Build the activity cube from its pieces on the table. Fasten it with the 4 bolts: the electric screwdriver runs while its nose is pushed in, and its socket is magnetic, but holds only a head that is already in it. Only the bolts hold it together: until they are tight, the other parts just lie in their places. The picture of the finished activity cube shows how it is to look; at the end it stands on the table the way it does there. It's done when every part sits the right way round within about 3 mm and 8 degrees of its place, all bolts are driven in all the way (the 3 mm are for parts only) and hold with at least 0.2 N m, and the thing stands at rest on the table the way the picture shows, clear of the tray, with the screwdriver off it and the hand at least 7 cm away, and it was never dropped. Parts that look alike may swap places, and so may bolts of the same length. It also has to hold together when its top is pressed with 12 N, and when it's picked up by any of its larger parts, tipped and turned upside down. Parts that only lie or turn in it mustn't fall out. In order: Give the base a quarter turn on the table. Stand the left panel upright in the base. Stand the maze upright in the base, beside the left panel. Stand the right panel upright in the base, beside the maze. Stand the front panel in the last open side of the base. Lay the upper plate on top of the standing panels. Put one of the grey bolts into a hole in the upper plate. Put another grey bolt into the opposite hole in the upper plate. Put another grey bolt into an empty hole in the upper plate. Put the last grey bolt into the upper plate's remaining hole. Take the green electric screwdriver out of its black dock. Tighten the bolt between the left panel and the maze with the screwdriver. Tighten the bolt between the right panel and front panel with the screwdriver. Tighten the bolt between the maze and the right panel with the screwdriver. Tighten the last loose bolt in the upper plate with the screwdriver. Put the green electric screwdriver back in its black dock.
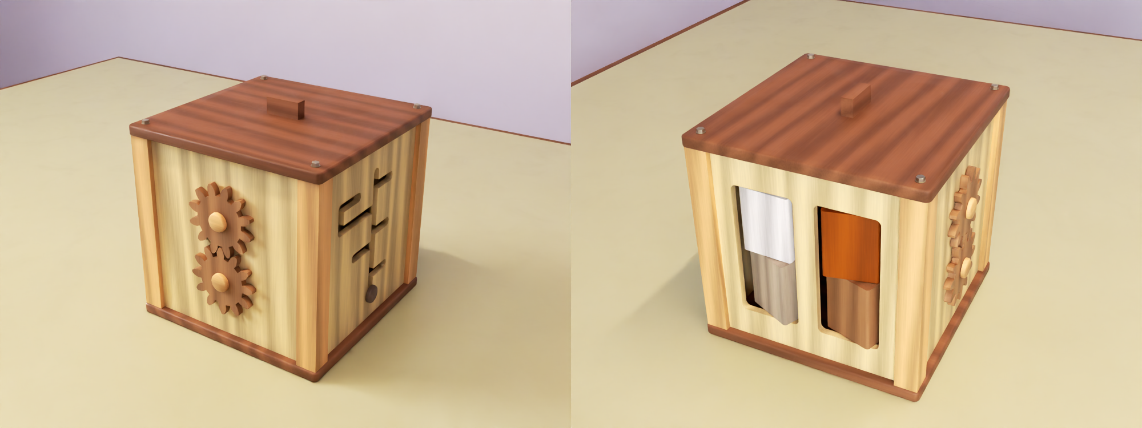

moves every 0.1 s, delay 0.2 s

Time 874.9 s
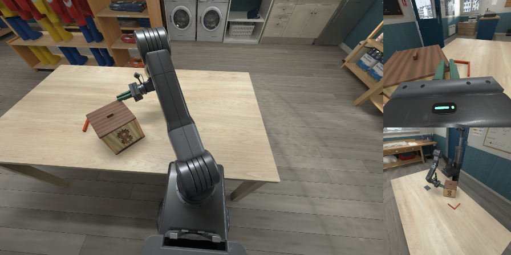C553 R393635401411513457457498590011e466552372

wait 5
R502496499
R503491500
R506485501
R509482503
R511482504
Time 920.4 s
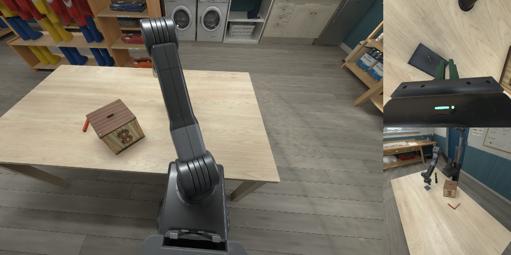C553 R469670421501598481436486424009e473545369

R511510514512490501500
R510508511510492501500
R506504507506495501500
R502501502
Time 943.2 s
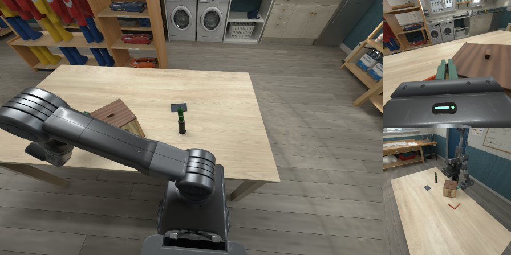C553 R363635374529513595595506470006e407561305

hold
hold
hold
R501499500500500500515
R501499500500500500505
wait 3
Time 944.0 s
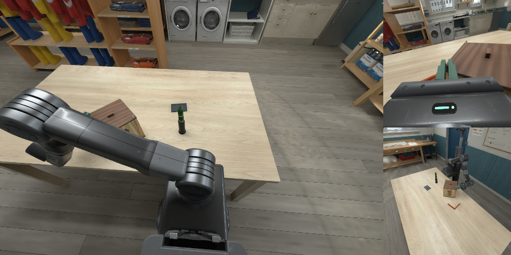C553 R363635374529513595595506470008e407561305

hold
hold
hold
hold
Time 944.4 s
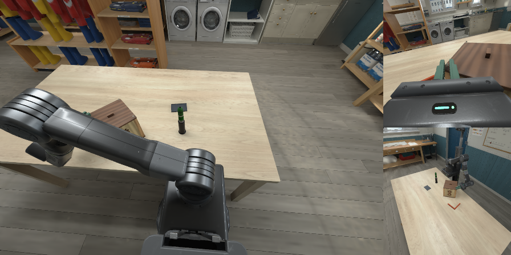C553 R363635374529513595595506470011e407561305

hold
hold
R501499500
R501495499
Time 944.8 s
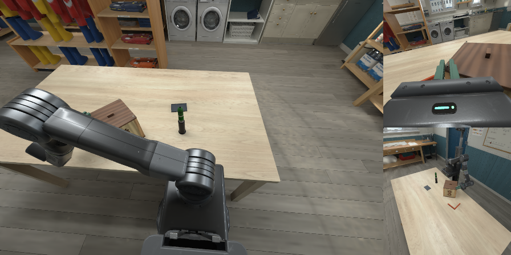C553 R363635374529513595595506470011e407561305

R500489497
R499485493
R498482490
R498482489
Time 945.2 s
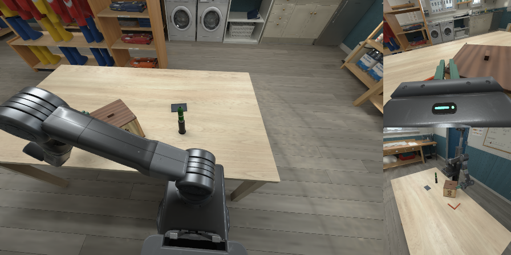C553 R362631372529513595595506470011e408559304

R498484489
R498490493
hold
hold
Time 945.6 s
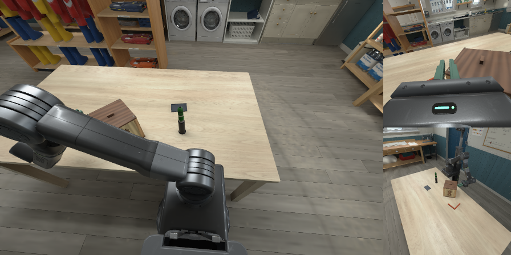C553 R361625368529513595595506470011e410555301

hold
hold
hold
hold
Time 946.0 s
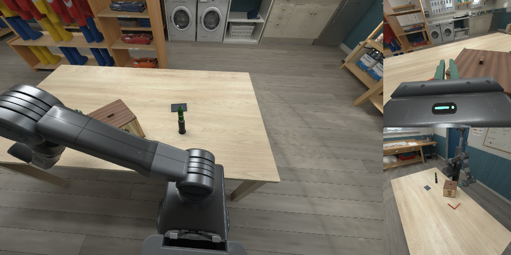C553 R361625368529513595595506470011e410555301

hold
hold
hold
hold
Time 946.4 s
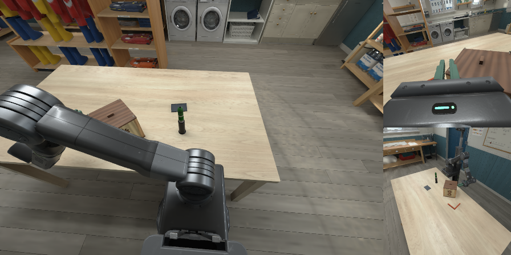C553 R361625368529513595595506470011e410555301

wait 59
R501499500500500500535
R509498502498502502500
R521496504496504504500
R532493505493506507500
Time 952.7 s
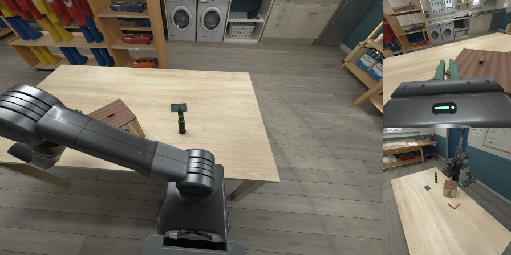C553 R361625368529514595595506470011e411554301

R538492505491507509500
R541491505490508510500
R543492505490509510500
R544492504490509510500
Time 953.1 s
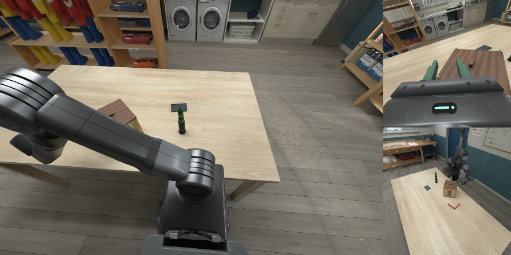C553 R376622370535528589591513460046e420541302

R543492503489508510500
R543492503489508511500
R543494502490509511500
R543495502490509511500
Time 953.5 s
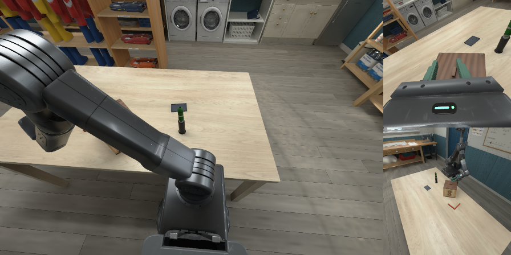C553 R394619372540547579583519447046e436527304

R542496502490509511500
R542497501489509511500
R542498500489510510500
R541498500490510510500
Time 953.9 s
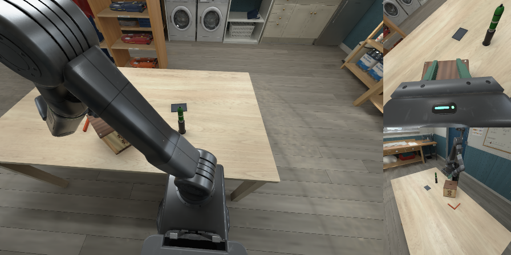C553 R413617373540565564571523433046e452516305

R541499501490509511500
R541499501490509511500
R541500501490510510500
R541502502490510510500
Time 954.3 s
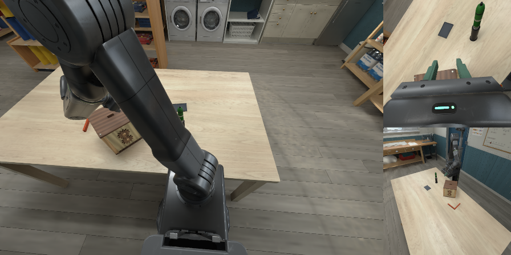C553 R431616373535581547556522420046e469509305

R541502503490510510500
R541502503490509510500
R541503503491509510500
R541504504491510510500
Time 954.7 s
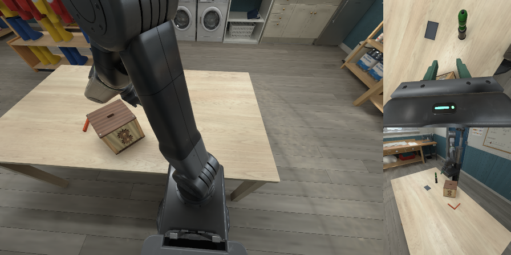C553 R451618374526593526539515409046e482506304

R540505505491509510500
R539505505491508510500
R538505505491508510500
R534504505493507510500
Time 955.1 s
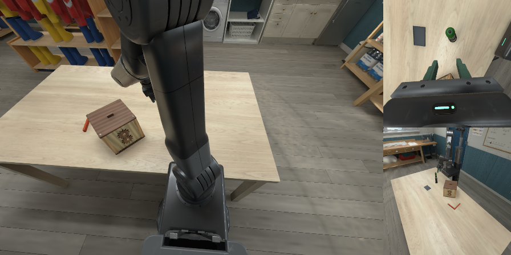C553 R469620376512599510524507403046e490505304

R529504505494506508500
R520503504496504505500
hold
R501500499500500500500
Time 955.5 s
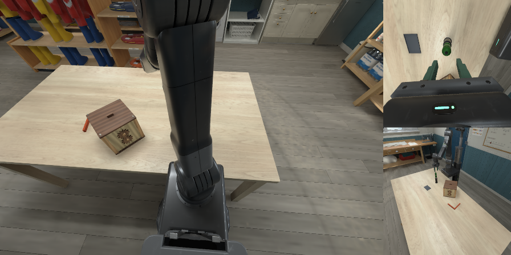C553 R481622378500600501515501401046e493505308

R500499499
hold
hold
hold
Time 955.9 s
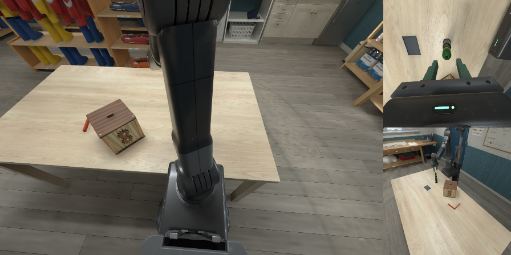C553 R482622379500600500514500401046e493505308

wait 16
R501505499
R501512499
R501518500
R501521500
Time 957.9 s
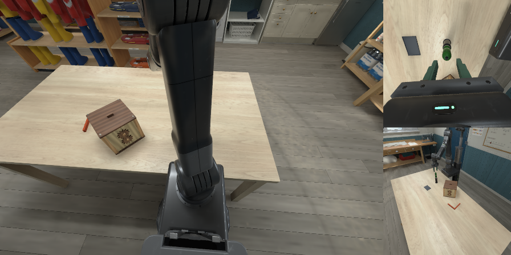C553 R482624379500600500514500401046e493505309

R501523500
R501524499
R501524499
R501524499
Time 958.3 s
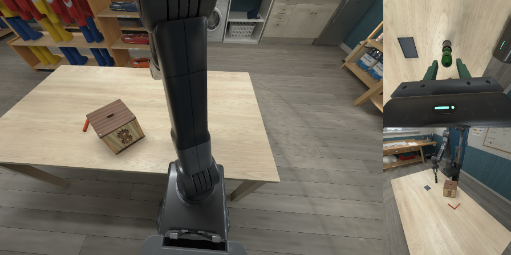C553 R482635379500600500514500401046e489508317

R500521500
R500517500
R500513499
R500509499
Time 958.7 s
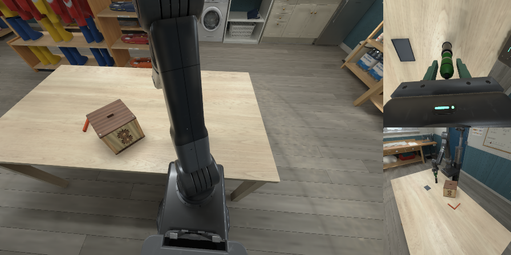C553 R482644379500600500514500401046e486510325

R500504500
hold
hold
hold
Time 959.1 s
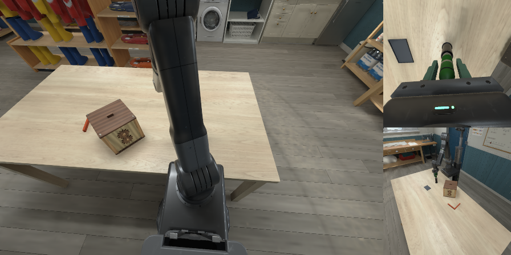C553 R482647379500600500514500401046e485511327

hold
hold
hold
hold
hold
R501500499500500500468
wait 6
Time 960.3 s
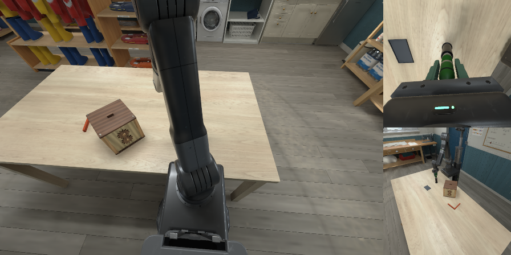C553 R482647379500600500514500401030e485511327

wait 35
R500499499
R500493499
R500484499
R500475499
R501471499
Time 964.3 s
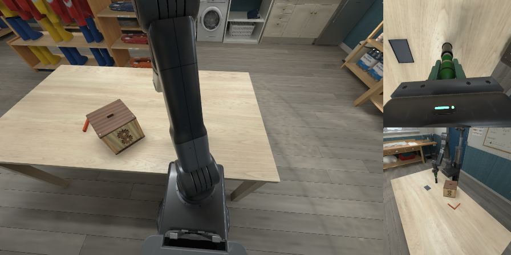C553 R482645379500600500514500401030e486510324

R501470500
R500470500
R500469499
R499469499
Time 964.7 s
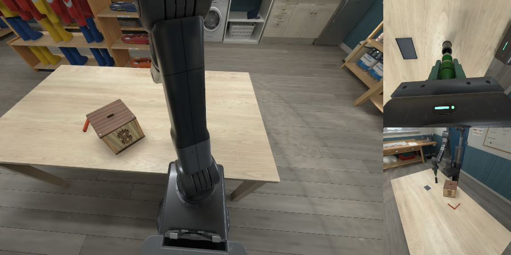C553 R482633379500600500514500401030e491507314

R495471499
R490473501499499499500
R481476501498497497500
R470479501498496496500
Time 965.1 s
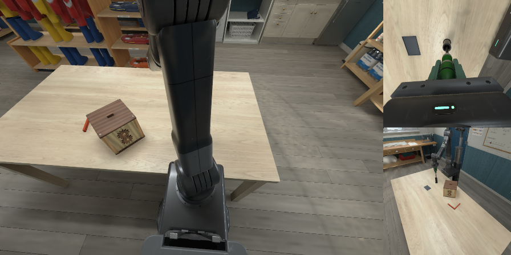C553 R480620379500600500514500401030e493505306

R462481500498496494500
R457483499499495493500
R455484498501495494500
R455482497502496494500
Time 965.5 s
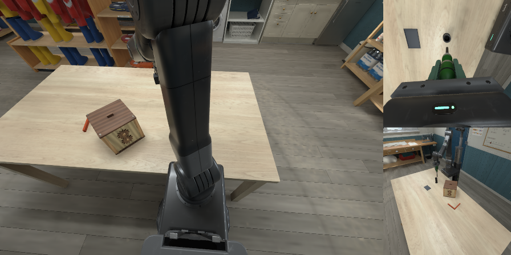C553 R466611379509600497520495402030e489505307

R456481497504497494500
R455481498505497495500
R455481498506498497500
R454481498507499498500
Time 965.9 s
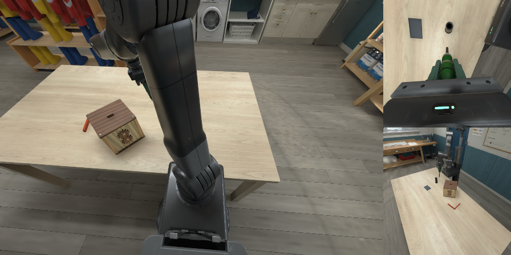C553 R443602378520598504526498404030e481507308

R453483498507500500500
R452485499506500502500
R452487499505501503500
R452488498504502504500
